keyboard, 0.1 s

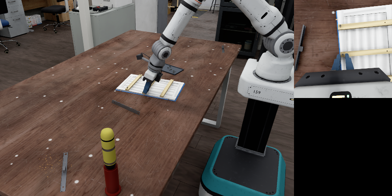R -4 576 1059, -30 95 11, 36 0 93, 14. Base. Camera 603, 0 51 86, 100 0 0

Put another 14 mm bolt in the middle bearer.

-
